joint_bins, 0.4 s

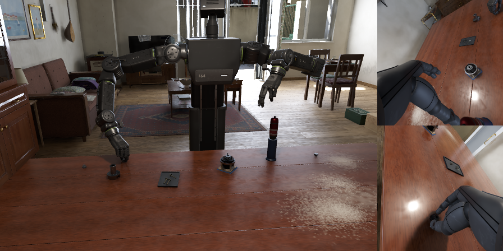R joints 9 82 -51 86 138 -30 -86, 376 -456 15, 0 0 -100, 71 70 0, 7, tips 13 25 104, 13 53 105, 5 36 62, -8 33 55, -18 33 50. L joints 61 64 -55 128 76 -68 15, 445 169 279, 0 0 -100, -71 71 0, 81, tips 13 10 103, 20 -89 104, 5 -90 105, -8 -33 56, -18 -33 50. Torso joints 750. Base. Camera 1563 -251 582, -94 8 -33, 8 100 -1

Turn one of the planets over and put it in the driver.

128 128 128 128 128 128 128 12 128 128 128 128 124 128 128 128 128 128 128 128 128 128 128 128 128 128 128 128 128 128 253 128 128 128 128 128 128 128 128 128 128 128 128 128 128 128 128 128 128 128
